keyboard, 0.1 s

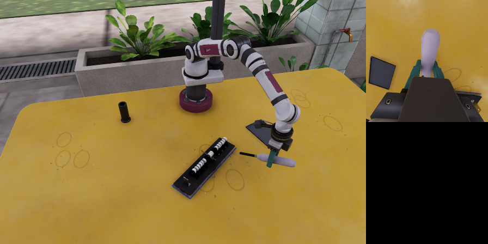R 314 783 626, 1 100 3, -63 3 -78, 30. Camera 860, -2 68 73, 100 2 0

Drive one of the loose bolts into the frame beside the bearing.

> a1 f5 w1 x30
